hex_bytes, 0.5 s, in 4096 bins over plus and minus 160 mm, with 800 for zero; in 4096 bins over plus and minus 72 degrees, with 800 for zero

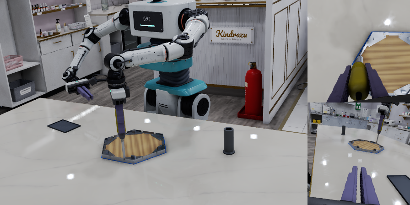R -385 630 1921, 57 23 -79, -81 0 -58, 8. L -167 574 1348, 0 100 0, -20 0 98, 34. Base. Camera 721, -2 34 94, 100 7 0

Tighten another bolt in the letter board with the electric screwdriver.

800800800800800800EE17EF801830800800800D01800800800
